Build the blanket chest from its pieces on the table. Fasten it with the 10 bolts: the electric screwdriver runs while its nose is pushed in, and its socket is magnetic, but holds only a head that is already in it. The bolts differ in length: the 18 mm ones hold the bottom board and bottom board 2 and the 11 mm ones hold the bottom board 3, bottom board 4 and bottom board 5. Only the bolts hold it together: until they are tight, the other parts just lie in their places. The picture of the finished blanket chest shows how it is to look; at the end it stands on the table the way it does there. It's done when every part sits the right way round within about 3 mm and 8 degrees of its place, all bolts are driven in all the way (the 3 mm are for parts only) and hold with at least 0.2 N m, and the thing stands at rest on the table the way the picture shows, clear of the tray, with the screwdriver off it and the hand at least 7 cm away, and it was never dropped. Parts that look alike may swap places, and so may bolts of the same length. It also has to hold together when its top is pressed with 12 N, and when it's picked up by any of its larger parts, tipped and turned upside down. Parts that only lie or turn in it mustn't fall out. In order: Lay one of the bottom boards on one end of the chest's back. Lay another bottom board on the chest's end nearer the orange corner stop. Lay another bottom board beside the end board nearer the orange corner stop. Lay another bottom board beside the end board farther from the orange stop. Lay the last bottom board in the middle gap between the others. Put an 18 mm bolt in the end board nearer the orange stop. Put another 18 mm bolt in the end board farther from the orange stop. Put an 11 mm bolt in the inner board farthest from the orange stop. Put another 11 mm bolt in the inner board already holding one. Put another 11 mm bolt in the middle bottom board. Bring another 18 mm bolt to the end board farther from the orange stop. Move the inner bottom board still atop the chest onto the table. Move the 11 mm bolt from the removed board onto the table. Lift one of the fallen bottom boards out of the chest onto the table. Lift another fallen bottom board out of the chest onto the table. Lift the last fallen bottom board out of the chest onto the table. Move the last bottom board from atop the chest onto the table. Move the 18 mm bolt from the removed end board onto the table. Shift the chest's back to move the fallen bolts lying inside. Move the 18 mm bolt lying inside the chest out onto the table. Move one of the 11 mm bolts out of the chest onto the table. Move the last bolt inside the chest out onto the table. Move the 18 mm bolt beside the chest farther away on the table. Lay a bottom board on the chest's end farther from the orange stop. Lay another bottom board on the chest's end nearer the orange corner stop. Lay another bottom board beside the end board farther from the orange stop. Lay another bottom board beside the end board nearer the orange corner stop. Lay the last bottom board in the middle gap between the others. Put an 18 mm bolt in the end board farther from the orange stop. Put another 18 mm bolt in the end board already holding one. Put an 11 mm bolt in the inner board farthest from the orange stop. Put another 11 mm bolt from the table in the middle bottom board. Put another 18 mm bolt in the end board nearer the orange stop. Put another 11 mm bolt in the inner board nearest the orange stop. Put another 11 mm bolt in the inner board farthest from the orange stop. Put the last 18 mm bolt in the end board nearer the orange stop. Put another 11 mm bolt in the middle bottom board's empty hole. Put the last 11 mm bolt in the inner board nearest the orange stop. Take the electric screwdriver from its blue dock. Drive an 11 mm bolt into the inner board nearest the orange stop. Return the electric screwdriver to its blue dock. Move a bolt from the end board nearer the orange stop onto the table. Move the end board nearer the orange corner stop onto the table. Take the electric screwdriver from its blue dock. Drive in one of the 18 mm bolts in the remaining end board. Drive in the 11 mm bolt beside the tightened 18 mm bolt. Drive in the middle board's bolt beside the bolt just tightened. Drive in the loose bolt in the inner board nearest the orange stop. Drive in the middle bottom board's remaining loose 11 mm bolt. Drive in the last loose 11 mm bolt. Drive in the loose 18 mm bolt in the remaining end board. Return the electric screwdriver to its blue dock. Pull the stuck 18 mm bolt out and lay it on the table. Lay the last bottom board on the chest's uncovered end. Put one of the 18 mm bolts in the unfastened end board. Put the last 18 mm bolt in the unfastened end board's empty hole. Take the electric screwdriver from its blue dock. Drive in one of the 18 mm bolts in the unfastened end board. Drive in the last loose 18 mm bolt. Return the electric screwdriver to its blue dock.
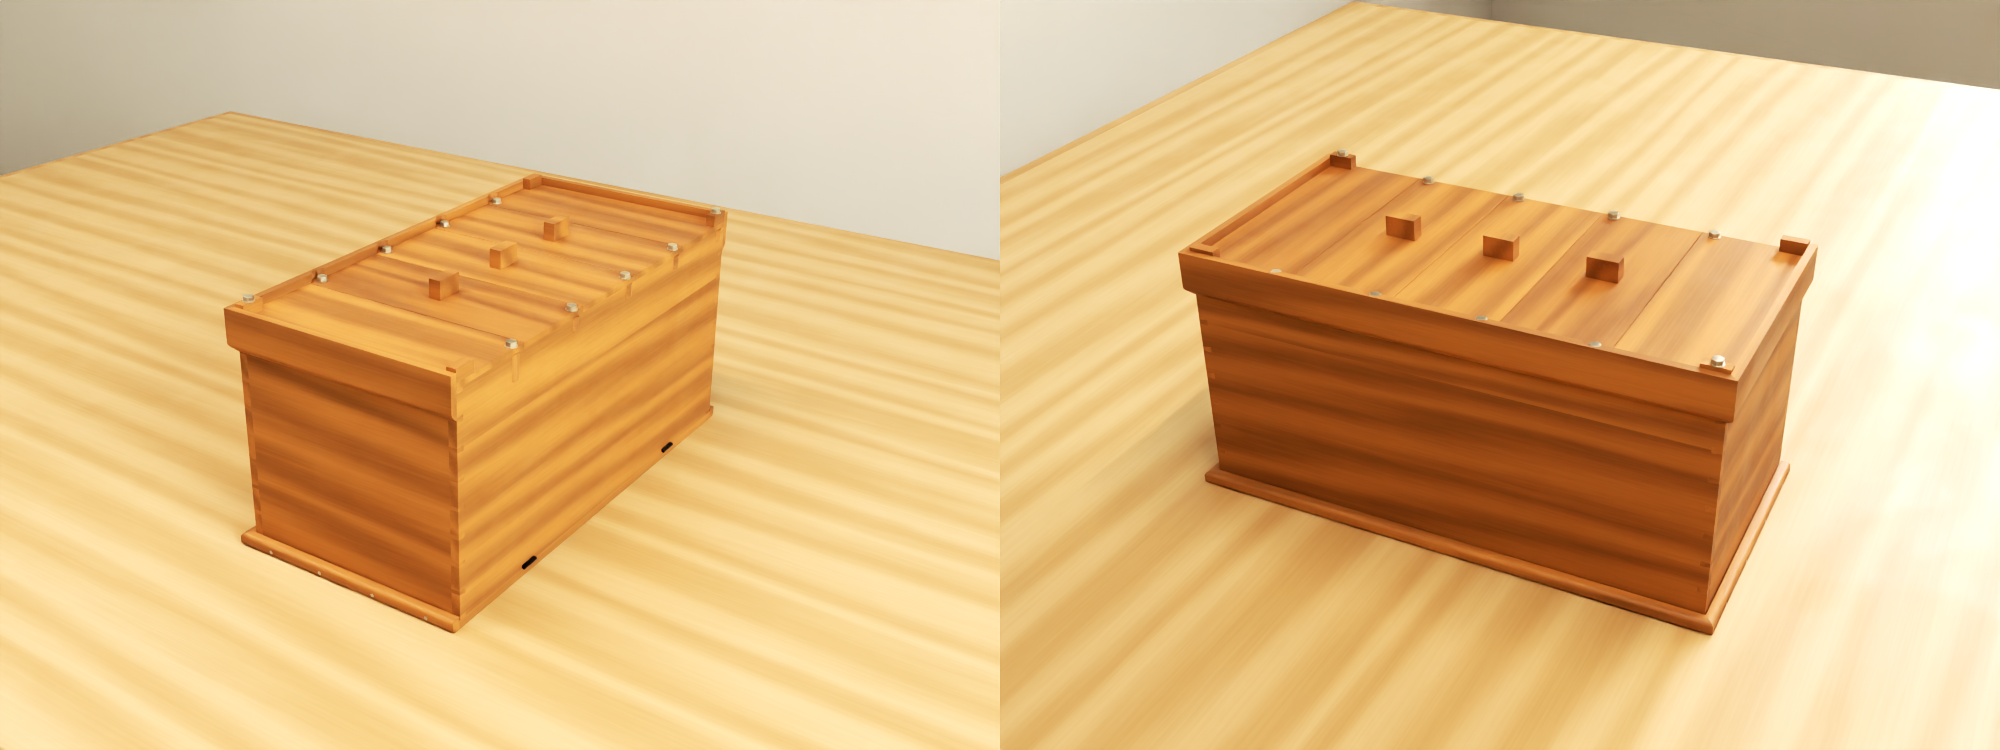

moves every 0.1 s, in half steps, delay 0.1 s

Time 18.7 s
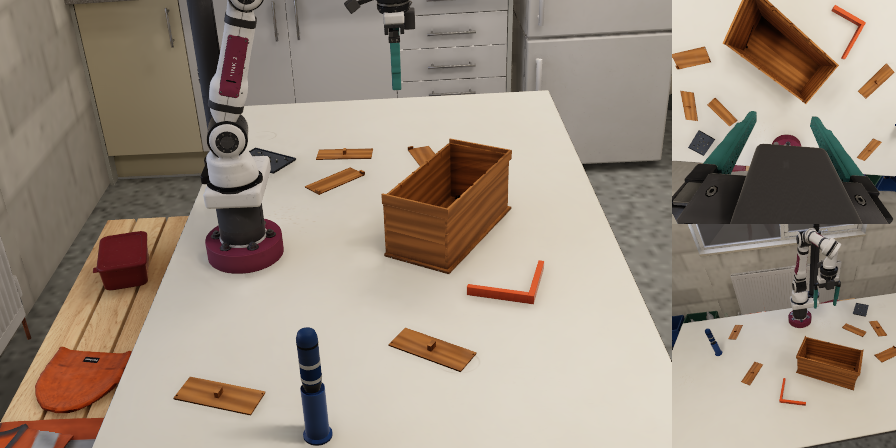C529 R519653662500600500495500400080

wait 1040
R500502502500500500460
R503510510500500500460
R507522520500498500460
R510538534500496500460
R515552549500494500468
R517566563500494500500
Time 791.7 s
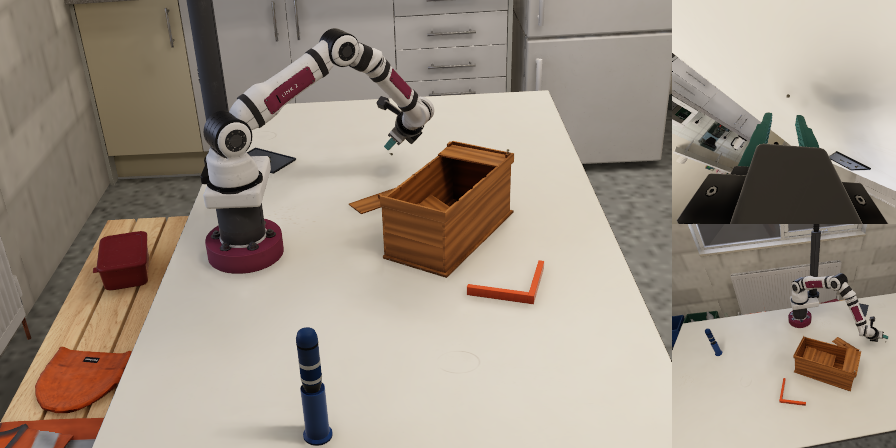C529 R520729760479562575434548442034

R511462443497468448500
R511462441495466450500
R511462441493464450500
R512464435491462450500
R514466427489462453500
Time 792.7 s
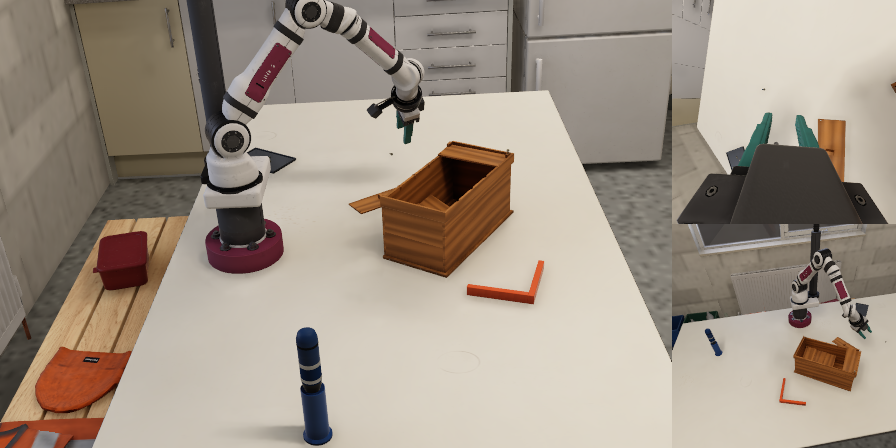C529 R526709723499582557540553425034

R512468423482454463500
R512468423480452465500
R510468423480452467500
R512468423480450471500
R514468425479450473500
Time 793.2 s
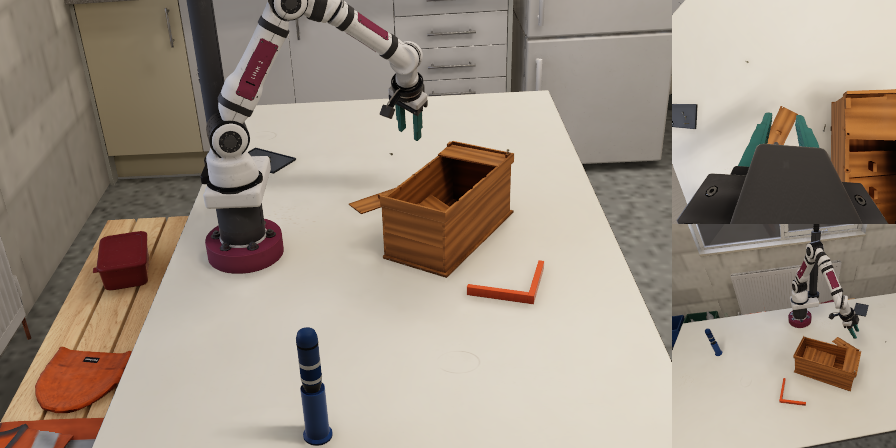C529 R529702705504589546577526442034

R514472423479448473500
R512476421479448475500
R510480423477446479500
R510484425477446481500
R508488427477444483500
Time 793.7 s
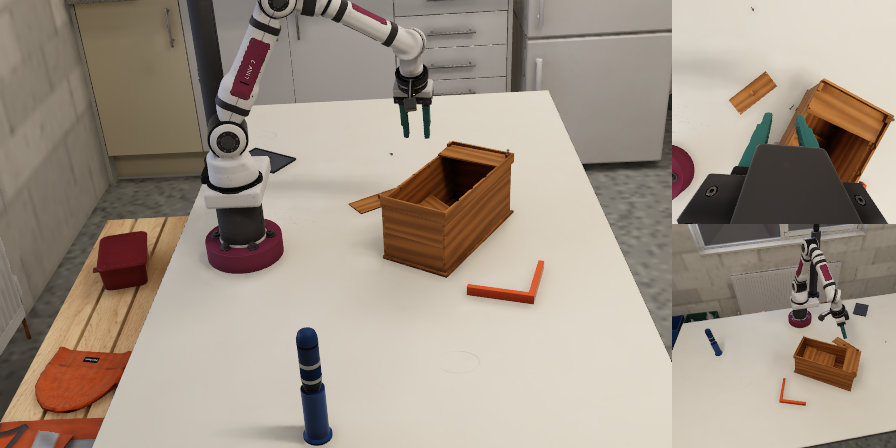C529 R532695686506595531599499483034

R508490429477444485500
R510492433477444487500
R508498435477444491500
R507504436480442493500
R507508440480442495500
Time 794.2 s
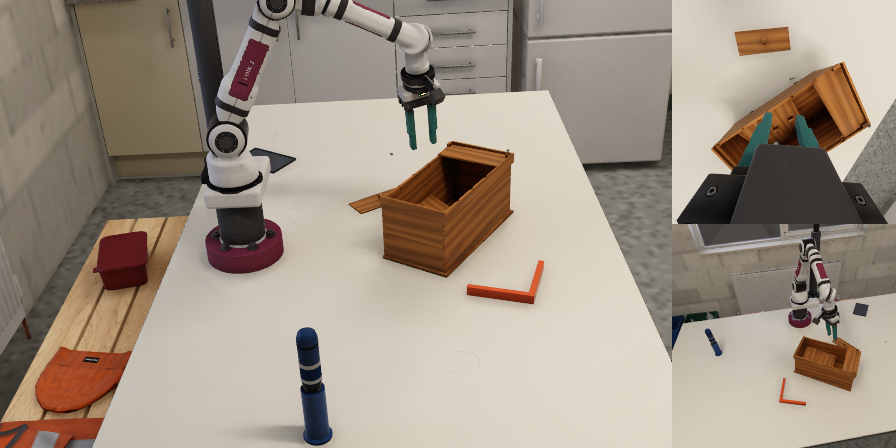C529 R534693668505598517593489534034

R505512446480442499500
R505516452480444501500
R502526462484450501500
R500538472488460501500
R499550480492472502500
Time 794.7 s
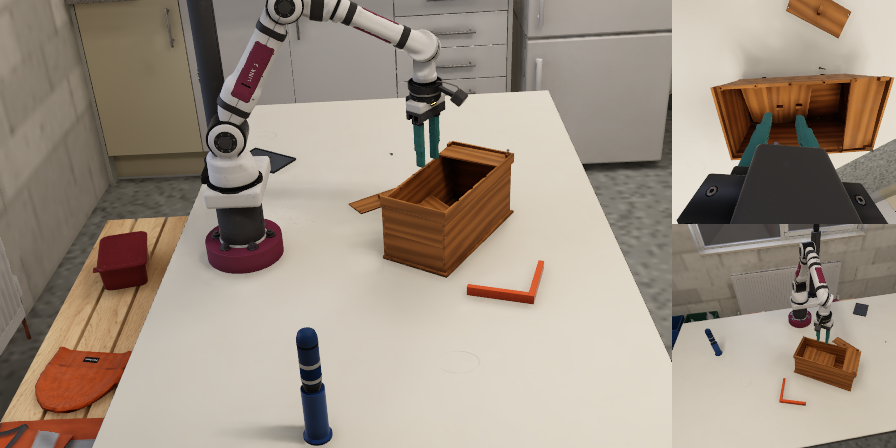C529 R535698657501600503566497575034

R499562484494484502500
R501568490
R502570496
R502564500500500498500
R502552502
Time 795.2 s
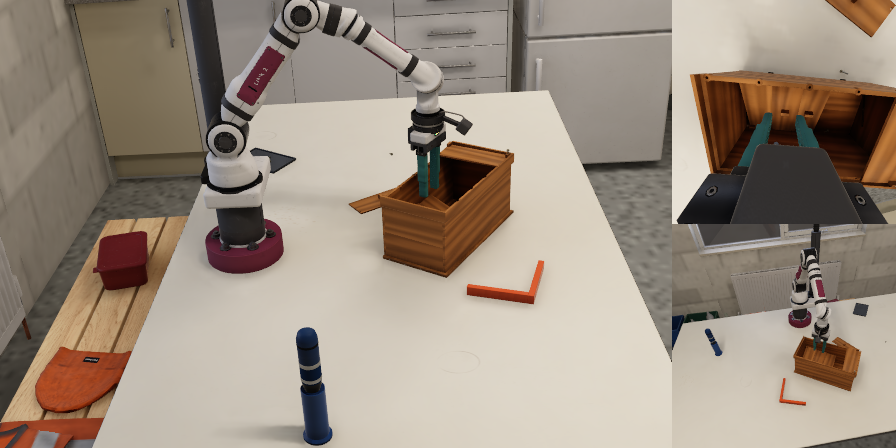C529 R535715654499600500558500581034

R500536502
R500522502
R500512500
hold
hold
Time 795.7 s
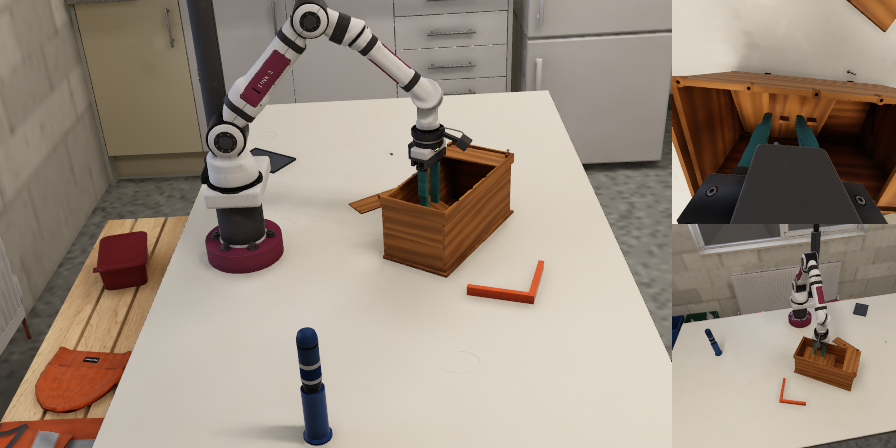C529 R536722654500600500558500581034

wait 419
R500498500
R500486502
R500472502
R500450502
R500430502
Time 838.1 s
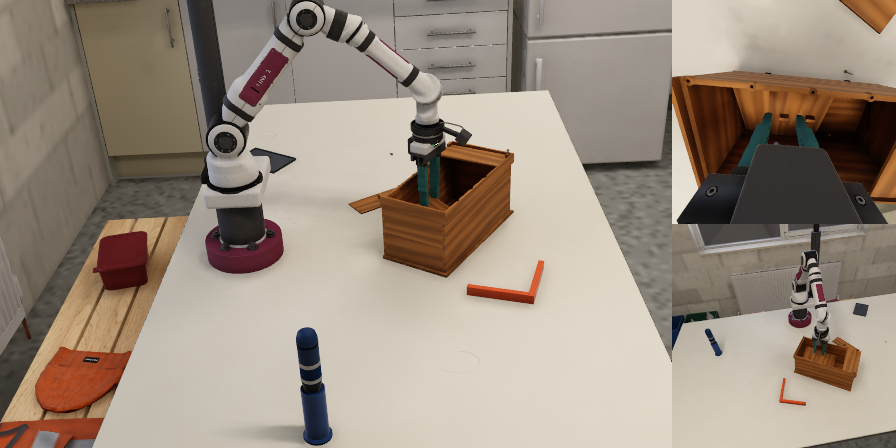C529 R535718654500600500558500581034

R500418500500506500500
R500420498500514500500
R502438498500528500500
R504458498500540500500
R504476498498550498500
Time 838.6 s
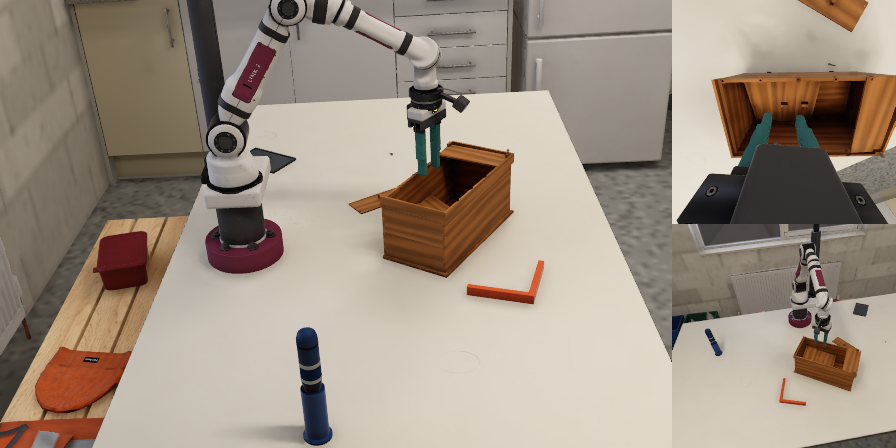C529 R536700654502600500569499572034

R504490498498558498500
R504494500500560498500
R504494500500560496500
R504494498500560496500
R506494498502562496500
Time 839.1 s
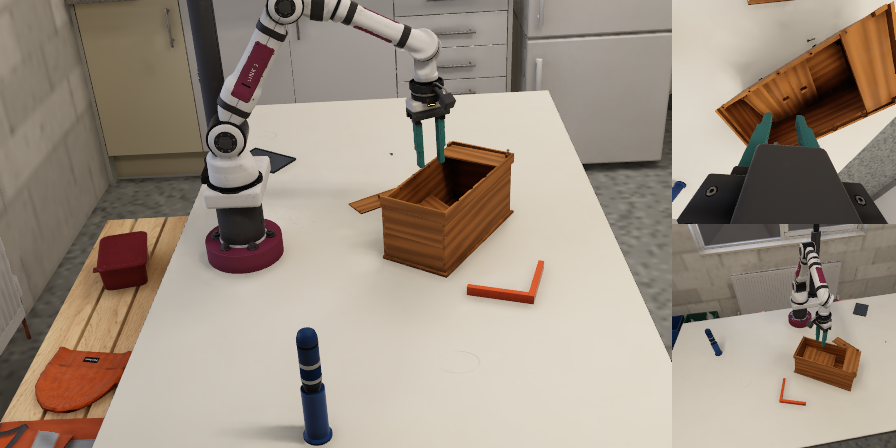C529 R537696653504600498597497523034

R506492498502562496500
R504492498500560496500
R504492498500560496500
R504492498502560494500
R504492498504560494500
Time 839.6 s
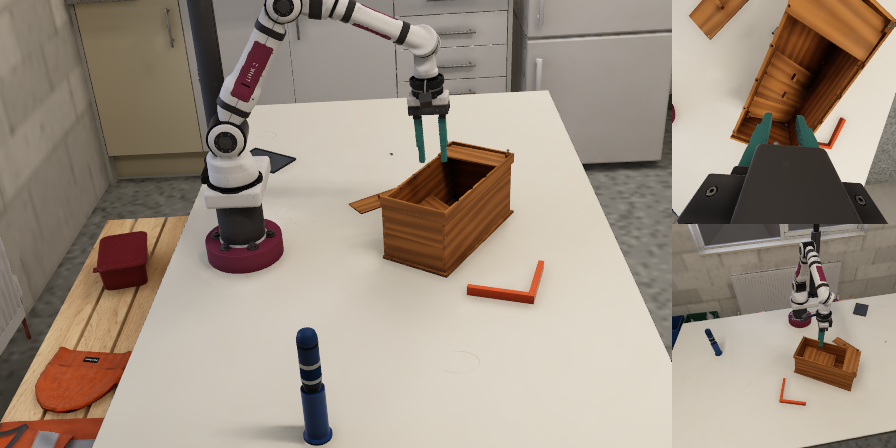C529 R537694652506600496595493468034

R504494496504560496500
R504496496504562496500
R504496498502562494500
R504496498502560494500
R506498498504560494500
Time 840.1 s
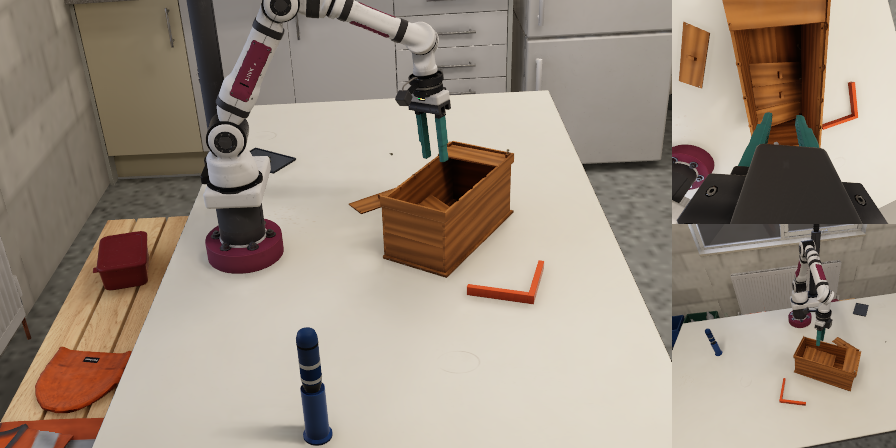C529 R538693652509599495567490427034

R506498498506560494500
R504500498506560494500
R504502498504560494500
R504504498504560494500
R504506498506560494500
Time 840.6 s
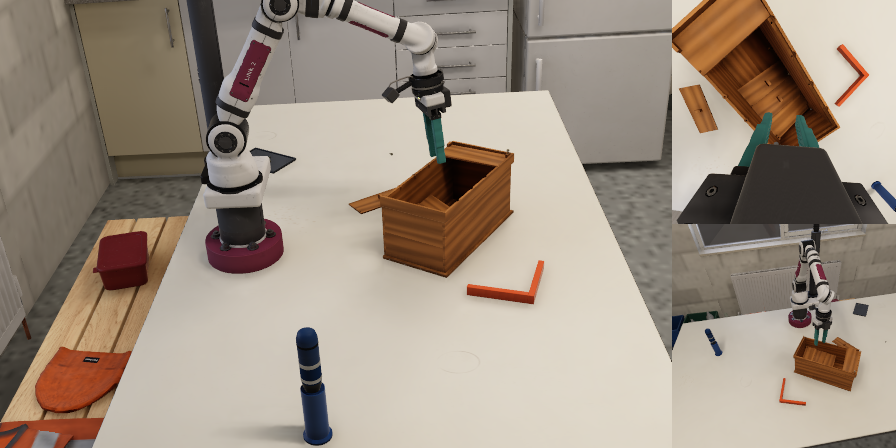C529 R539693652511599493519491402034

R504508498506560492500
R504512498506560492500
R504516498508560492500
R504522498508556494500
R502528498506550494500
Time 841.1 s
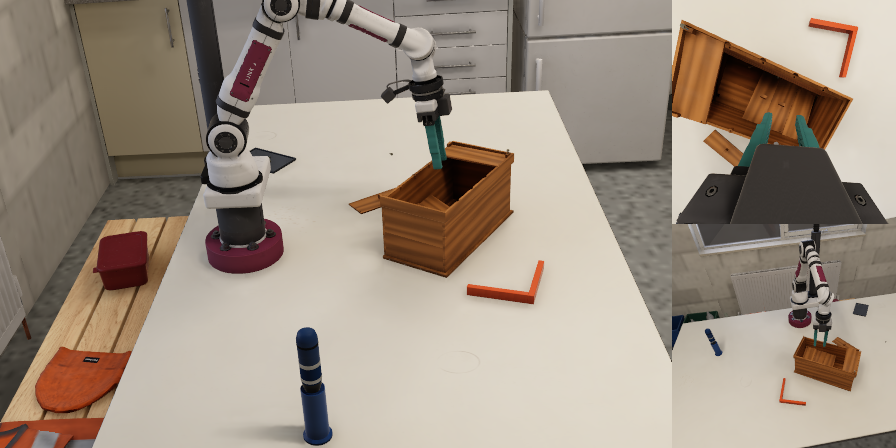C529 R540697651514599493465498406034

R500538498504538496500
R500548500504524496500
R500560502502512498500
R500568502
R502570502
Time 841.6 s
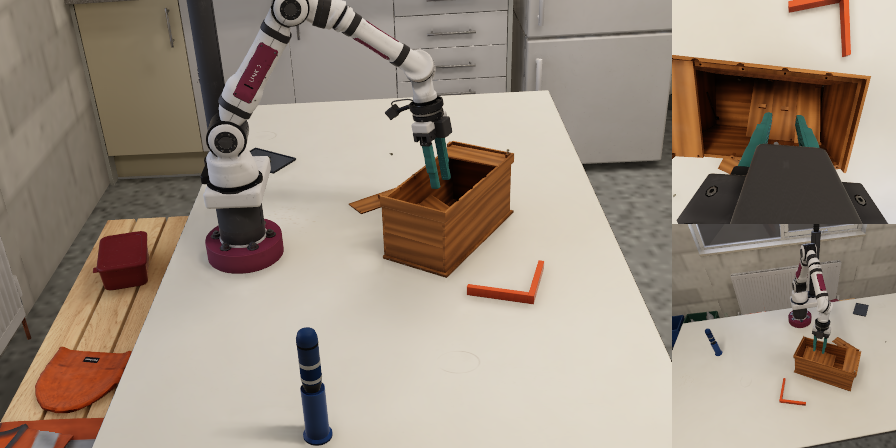C529 R540709652515599492443502418034

R502568502
R500562502
R498552500
R498538498
R498522498
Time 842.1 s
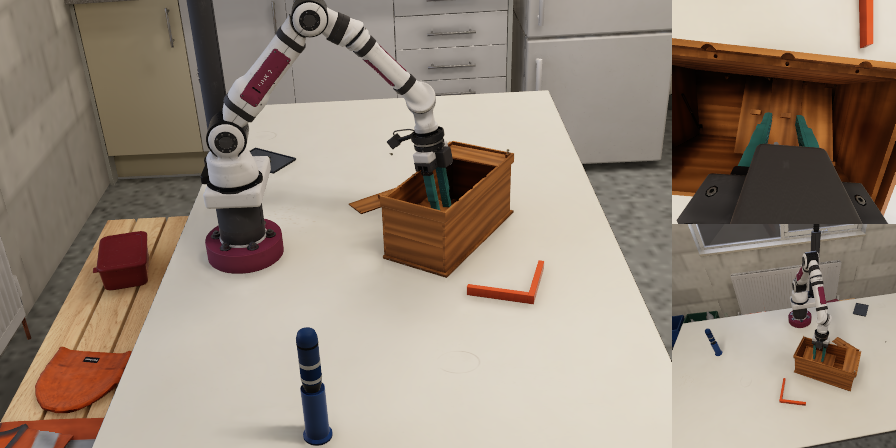C529 R540726652515599492443502418034

R500510500
hold
R500500500
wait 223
R500500500500500500496
R500502498
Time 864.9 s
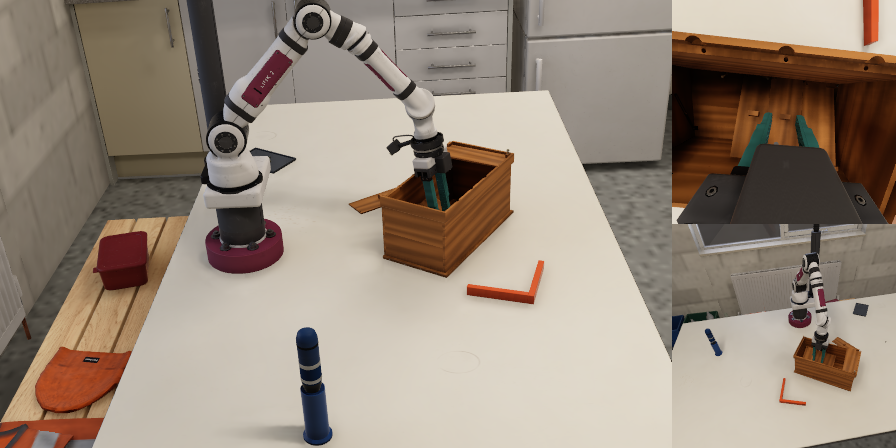C529 R540727652515599492443502418034

R500506498
R500510498500502500500
R498514500
R498518500
R500518500498502500500
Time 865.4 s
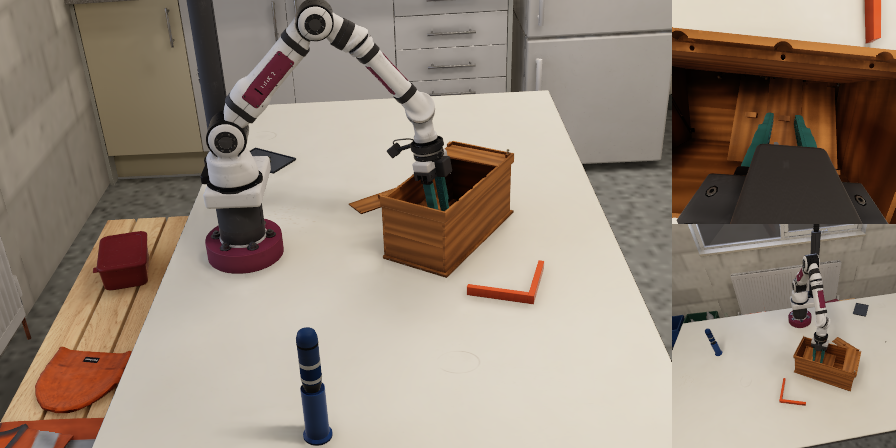C529 R540730651515599492442502418030

R500516500
R500512500
R500508500
R500506500
hold
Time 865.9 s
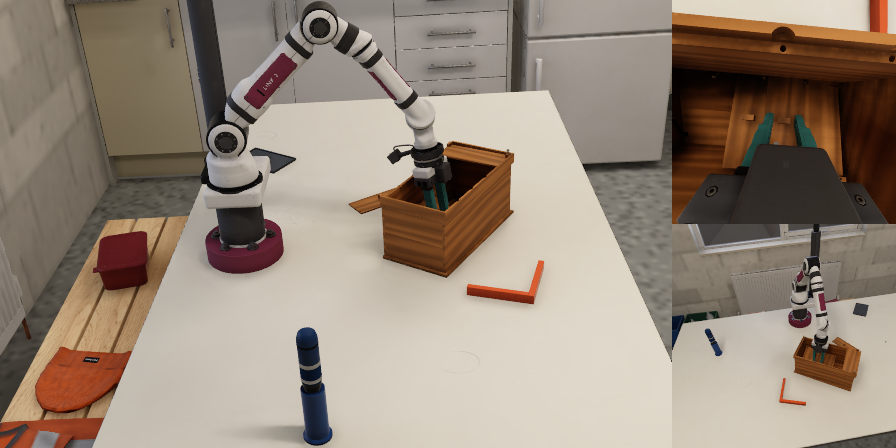C529 R540733651515598491441501419030

hold
R500500500500500500478
hold
hold
hold
hold
